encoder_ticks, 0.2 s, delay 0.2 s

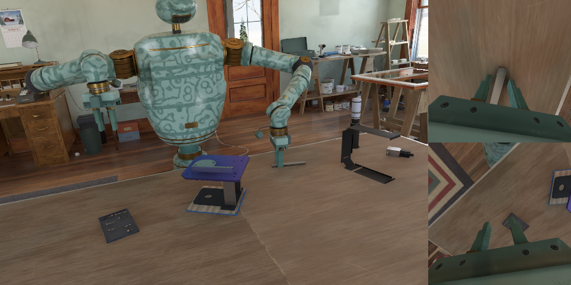R joints 81 75 -66 130 135 -123 -58, 359 -320 272, 0 0 -100, 42 91 0, 39. L joints 69 62 -99 112 84 -76 -25, 375 303 20, 0 -1 -100, -97 23 0, 36. Torso joints 331. Base. Camera 1405 -211 537, -91 22 -34, 27 96 -9
2971,2901,1298,3531,3587,651,1390,39,2828,2752,922,3318,3005,1185,1762,36,331,0,0,2048

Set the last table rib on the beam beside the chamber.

2971,2901,1298,3530,3587,651,1390,39,2820,2746,922,3307,2995,1196,1757,36,331,0,0,2048
